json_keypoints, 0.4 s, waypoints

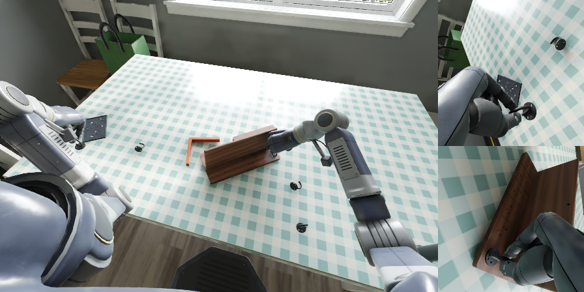R 554 -82 51, 42 6 -90, -43 89 -15, 0, tips 15 36 125, 17 50 125, 6 44 71, -10 40 64, -21 40 57. L 330 544 189, -15 40 -91, -99 1 17, 0, tips 15 -40 124, 16 -55 126, 7 -43 71, -10 -41 63, -21 -39 57. Base. Head 15 53. Camera 105 20 622, 58 16 -80, 26 -97 0
{"right": {"points": [503.0, -88.9, 159.1, 557.9, -91.2, 52.0, 549.3, -73.4, 49.1], "thumb": [15.3, 36.2, 124.8], "index": [17.0, 50.4, 125.3], "middle": [6.3, 43.6, 71.4], "ring": [-9.7, 40.4, 63.7], "little": [-20.9, 39.5, 57.2]}, "left": {"points": [348.0, 496.1, 297.6, 320.2, 543.7, 190.5, 339.9, 543.4, 187.1], "thumb": [15.0, -40.1, 124.3], "index": [16.2, -54.6, 125.8], "middle": [6.6, -43.4, 71.5], "ring": [-9.7, -40.6, 63.5], "little": [-21.3, -39.4, 57.4]}, "base": [0.0, 0.0, 0.000], "head": [0.263, 0.926]}

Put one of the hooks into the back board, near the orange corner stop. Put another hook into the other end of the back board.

{"right": {"points": [503.0, -88.8, 159.1, 559.7, -94.9, 52.5, 547.5, -69.5, 48.4], "thumb": [15.1, 28.0, 124.9], "index": [15.2, 64.7, 126.1], "middle": [6.3, 43.6, 71.8], "ring": [-9.8, 40.4, 63.9], "little": [-20.9, 39.5, 58.2]}, "left": {"points": [348.0, 496.1, 297.5, 320.2, 543.8, 190.5, 339.9, 543.5, 187.1], "thumb": [15.5, -42.3, 123.8], "index": [16.8, -52.9, 125.6], "middle": [6.6, -43.4, 71.4], "ring": [-9.7, -40.7, 63.3], "little": [-21.1, -39.4, 57.3]}, "base": [-0.1, -0.2, 0.000]}
